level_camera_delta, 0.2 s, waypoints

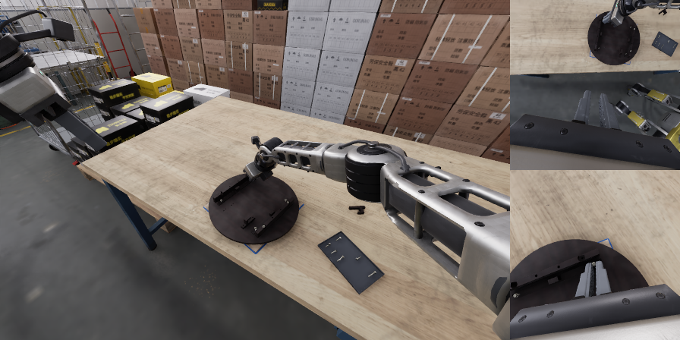R -4 510 565, -26 87 41, 80 -5 60, 6. L -278 182 299, 24 94 24, 70 0 -71, 16. Base. Head -13 40. Camera 552, 0 64 77, 100 0 0

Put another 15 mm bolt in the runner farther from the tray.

R501502499500500500494 L500500500500501500500 B500500500
